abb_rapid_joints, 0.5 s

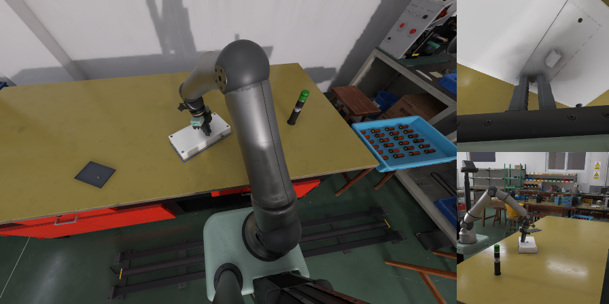R joints -15 34 9 98 -16 60 -31, 515 157 66, -10 -21 -97, 90 -44 0, 12. Torso joints 404. Base. Camera 3 139 643, 55 -9 -83, -16 -99 0
MoveAbsJ [-15.3,33.6,9.4,97.7,-15.8,60.2,-31.5], vmax, fine, tool0;
g_MoveTo 12.0;
Set_torso [403.9];
Set_base [0.0,0.0,0.0];

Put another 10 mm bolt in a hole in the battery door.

MoveAbsJ [-15.3,33.6,9.4,97.7,-15.8,60.2,-31.4], vmax, fine, tool0;
g_MoveTo 0.0;
